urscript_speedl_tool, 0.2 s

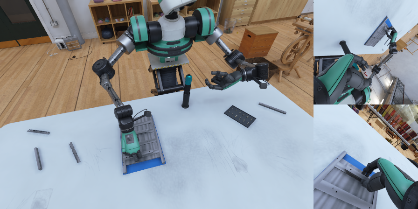R -123 660 328, 3 100 0, 23 0 -97, 11, tips 15 34 124, 24 60 125, 7 60 125, -10 43 56, -22 42 51. L 232 413 574, -92 -37 9, 38 -93 1, 31, tips 15 -23 124, 24 -70 125, 6 -70 125, -10 -40 66, -21 -39 60. Base. Camera 694, -4 71 70, 100 5 0

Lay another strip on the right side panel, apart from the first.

speedl(in_tool([0.004, 0.001, 0.017, 0.00, 0.00, 0.00]), a=5) # right
rq_move(255) # right
set_thumb([0.000, 0.000, 0.000]) # right
set_index([0.000, 0.000, 0.000]) # right
set_middle([0.000, 0.000, 0.000]) # right
set_ring([0.000, 0.000, 0.000]) # right
set_little([0.000, 0.000, 0.000]) # right
speedl(in_tool([0.000, 0.000, 0.000, 0.00, 0.00, 0.00]), a=5) # left
rq_move(172) # left
set_thumb([0.000, 0.000, 0.000]) # left
set_index([0.000, 0.000, 0.000]) # left
set_middle([0.000, 0.000, 0.000]) # left
set_ring([0.000, 0.000, 0.000]) # left
set_little([0.000, 0.000, 0.000]) # left
set_base([0.000, 0.000, 0.00])
